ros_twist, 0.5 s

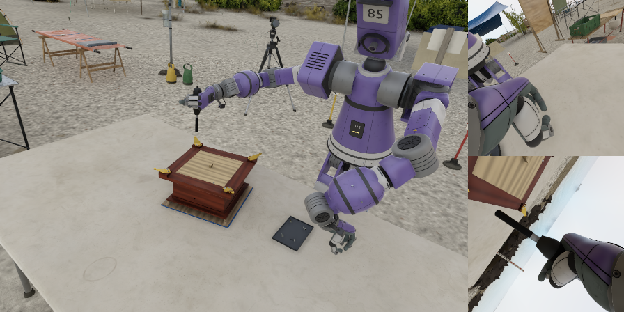R 431 -581 338, 64 -76 -9, 76 65 -8, 0, tips 12 51 118, 20 32 117, 7 41 73, -10 38 70. L 423 154 41, 2 17 -99, 94 -33 -4, 3, tips 18 -34 106, 18 -60 108, 6 -44 74, -10 -40 66. Base. Camera 1226 280 763, -70 -51 -49, -62 78 7

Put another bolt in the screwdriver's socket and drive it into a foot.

right_twist: {linear: {x: 0.000, y: 0.000, z: 0.000}, angular: {x: 0.00, y: 0.00, z: 0.00}}
right_gripper: {position: 0.000}
right_thumb: {thumb_x: 0.000, thumb_y: 0.000, thumb_z: 0.000}
right_index: {index_x: 0.000, index_y: 0.000, index_z: 0.000}
right_middle: {middle_x: 0.000, middle_y: 0.000, middle_z: 0.000}
right_ring: {ring_x: 0.000, ring_y: 0.000, ring_z: 0.000}
left_twist: {linear: {x: 0.000, y: 0.000, z: 0.000}, angular: {x: 0.00, y: 0.00, z: 0.00}}
left_gripper: {position: 0.003}
left_thumb: {thumb_x: 0.000, thumb_y: 0.000, thumb_z: 0.000}
left_index: {index_x: 0.000, index_y: 0.000, index_z: 0.000}
left_middle: {middle_x: 0.000, middle_y: 0.000, middle_z: 0.000}
left_ring: {ring_x: 0.000, ring_y: 0.000, ring_z: 0.000}
cmd_vel: {linear: {x: -0.020, y: -0.083}, angular: {z: 0.004}}
